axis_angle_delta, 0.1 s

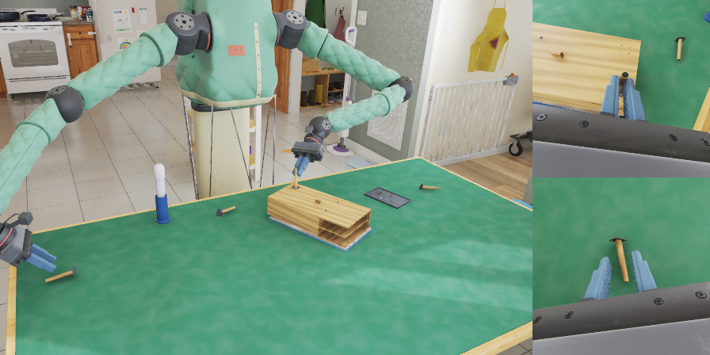R 711 -826 59, 6 67 -74, 100 -8 0, 30. L 598 -4 129, 44 -69 -57, -88 -45 -13, 8. Base. Camera 1829 -773 766, -81 42 -42, 45 89 2

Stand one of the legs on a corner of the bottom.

left position: 0.0 0.0 -0.1; rotation: 0.54 0.82 -0.20 0.2; gripper: 2.8
base: 0.0 0.0 0.0
